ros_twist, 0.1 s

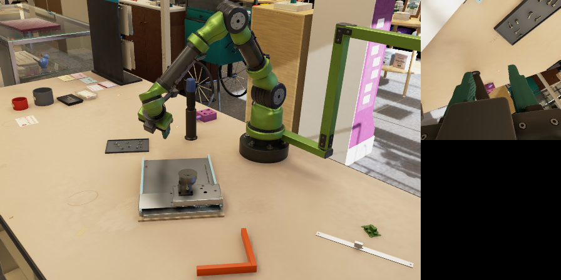R 302 -197 100, -43 -52 -74, 47 -83 31, 50. Camera 991 820 658, -60 -67 -44, -75 66 2

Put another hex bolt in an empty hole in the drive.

twist: {linear: {x: 0.073, y: -0.221, z: -0.031}, angular: {x: 0.06, y: 0.78, z: 0.32}}
gripper: {position: 0.050}
